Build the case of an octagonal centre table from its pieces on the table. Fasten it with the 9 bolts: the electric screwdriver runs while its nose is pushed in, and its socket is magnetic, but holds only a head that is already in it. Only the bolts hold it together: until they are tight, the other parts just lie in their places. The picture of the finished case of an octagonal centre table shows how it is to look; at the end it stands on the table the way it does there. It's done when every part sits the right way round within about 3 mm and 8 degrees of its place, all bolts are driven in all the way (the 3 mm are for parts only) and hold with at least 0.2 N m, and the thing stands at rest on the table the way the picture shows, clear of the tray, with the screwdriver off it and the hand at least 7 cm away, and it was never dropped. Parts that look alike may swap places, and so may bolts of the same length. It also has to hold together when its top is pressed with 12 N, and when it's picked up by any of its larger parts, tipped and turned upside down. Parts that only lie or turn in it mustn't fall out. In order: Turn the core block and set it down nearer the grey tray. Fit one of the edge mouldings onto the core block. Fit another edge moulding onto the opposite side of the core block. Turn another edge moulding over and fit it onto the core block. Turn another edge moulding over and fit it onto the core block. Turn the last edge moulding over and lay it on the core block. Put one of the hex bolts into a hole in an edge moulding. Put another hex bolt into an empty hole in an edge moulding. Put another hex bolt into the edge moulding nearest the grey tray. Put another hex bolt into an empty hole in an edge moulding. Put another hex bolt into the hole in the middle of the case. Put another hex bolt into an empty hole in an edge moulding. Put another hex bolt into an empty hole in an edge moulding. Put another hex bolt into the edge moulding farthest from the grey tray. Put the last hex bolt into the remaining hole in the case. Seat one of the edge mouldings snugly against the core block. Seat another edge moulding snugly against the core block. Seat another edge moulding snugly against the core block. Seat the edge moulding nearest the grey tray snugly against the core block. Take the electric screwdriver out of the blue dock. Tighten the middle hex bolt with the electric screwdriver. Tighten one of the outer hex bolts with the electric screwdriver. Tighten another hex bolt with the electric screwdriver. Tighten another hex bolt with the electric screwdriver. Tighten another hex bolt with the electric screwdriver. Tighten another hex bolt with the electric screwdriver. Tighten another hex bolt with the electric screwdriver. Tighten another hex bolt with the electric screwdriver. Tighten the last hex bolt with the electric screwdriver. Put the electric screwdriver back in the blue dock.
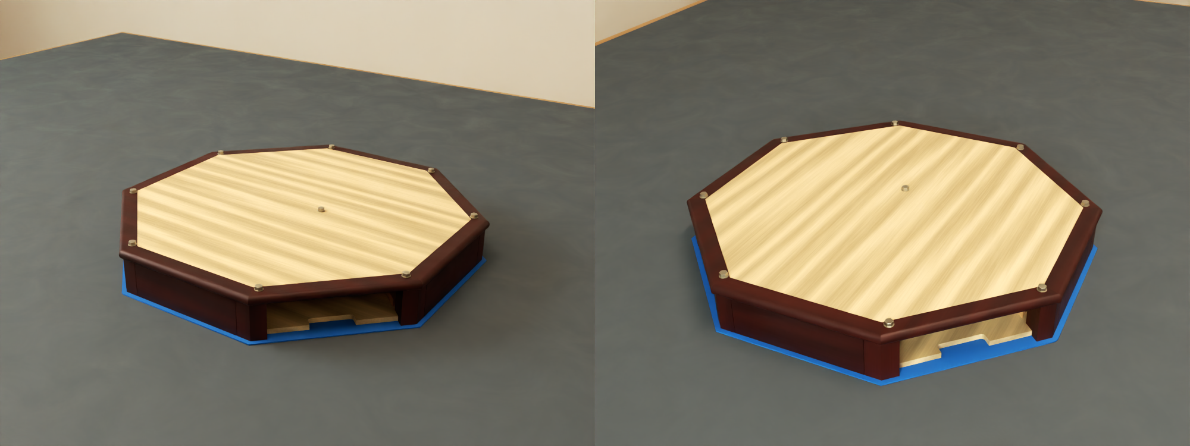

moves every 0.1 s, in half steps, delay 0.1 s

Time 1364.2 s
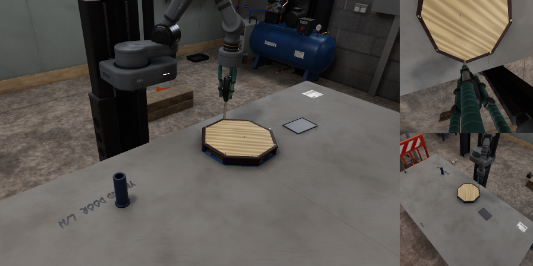C531 R535637557499600503460502408035e500518569

R500506500
hold
R502506502
hold
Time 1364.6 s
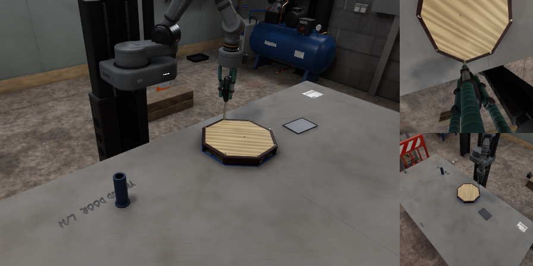C531 R535637557499600503460502408035e500518568

R500508500
hold
R498504500
R500506500
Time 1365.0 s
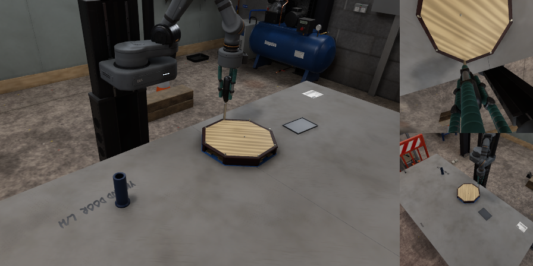C531 R535637557499600503460502408035e500518568

hold
R500506500500500502500
R500506500
hold
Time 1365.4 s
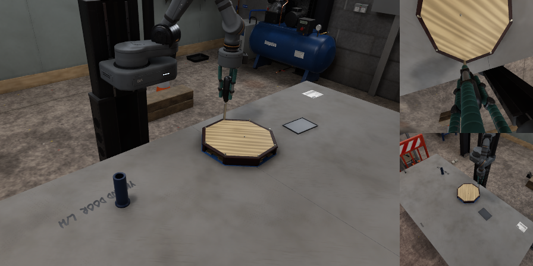C531 R535637557499600503460502408035e501518568

hold
hold
R500508500
hold
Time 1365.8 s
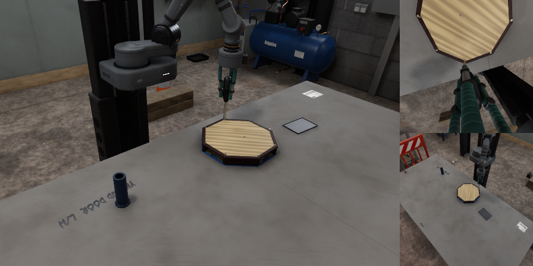C531 R535638557499600503460502408035e501518568

hold
hold
hold
hold
